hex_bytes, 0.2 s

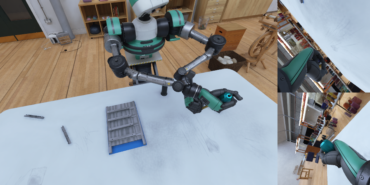R 361 382 340, 99 -14 9, 13 27 -95, 0, tips 36 63 103, 20 36 72, 5 35 72, -9 30 70, -20 28 68. L 309 558 415, 84 30 -45, 54 -38 76, 0, tips 17 -41 106, 19 -52 107, 7 -45 63, -10 -43 56, -22 -41 51. Base. Camera 694, -4 71 70, 100 5 0

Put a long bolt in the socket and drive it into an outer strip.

800800800800800800FFF8008008008008008008008008008008008008008008008068047F464F81A7E5FFF800800800800800800800800800800800800800800800800800800
